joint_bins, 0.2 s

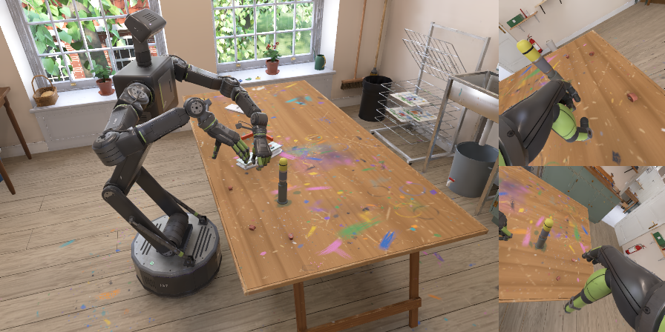R joints 52 82 -37 118 -107 75 -146, 444 -379 320, 0 0 -100, 100 0 0, 96, tips 15 -12 123, 21 106 124, 4 106 125, -13 107 122, -28 104 102. L joints 68 11 -90 66 94 -43 -15, 499 -94 86, -20 -11 -97, -43 90 -1, 22, tips 16 -21 106, 17 -72 108, 6 -44 74, -10 -40 66, -22 -39 60. Torso joints 457. Base. Camera 660 -1434 980, -12 83 -55, 99 12 -3

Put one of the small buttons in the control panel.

129 127 128 127 127 129 128 255 128 128 128 128 128 128 128 128 128 128 128 128 128 128 128 128 128 128 127 129 128 127 57 128 128 128 128 128 128 128 128 128 128 128 128 128 128 128 128 125 114 111
